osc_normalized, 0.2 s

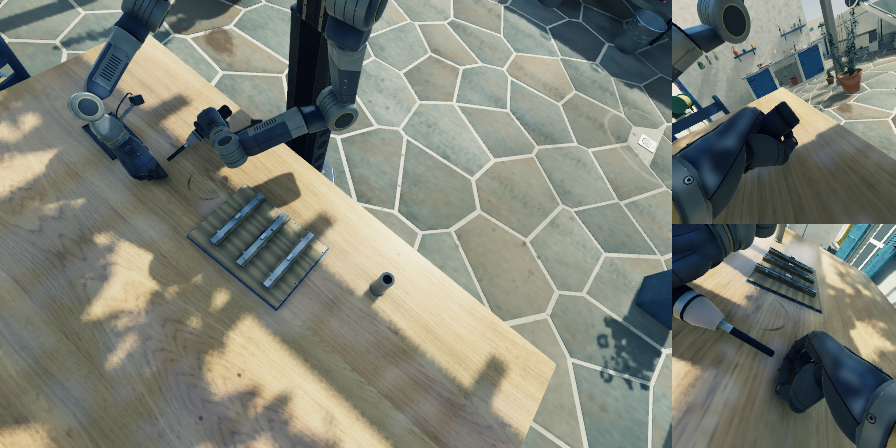R 464 -78 -5, -23 5 -97, 13 99 2, 0, tips 17 39 106, 20 52 108, 7 45 63, -10 43 56, -22 41 51. L 244 -82 21, -34 -37 -87, 8 90 -42, 0, tips 36 -63 103, 20 -36 71, 6 -34 70, -9 -30 66, -21 -29 64. Base. Camera 662 555 907, -42 -15 -89, -63 76 17

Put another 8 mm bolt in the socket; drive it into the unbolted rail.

[0.000, 0.000, 0.000, 0.000, 0.000, 0.000, 1.00, 0.000, 0.000, 0.000, 0.000, 0.000, 0.000, 0.000, 0.000, 0.000, 0.000, 0.000, 0.000, 0.000, 0.000, 0.000, 0.016, -0.007, -0.114, -0.011, -0.003, -0.016, 1.00, 0.000, 0.000, 0.000, 0.000, 0.000, 0.000, 0.000, 0.000, 0.000, 0.000, 0.000, 0.000, 0.000, 0.000, 0.000, 0.000, 0.000, 0.000]
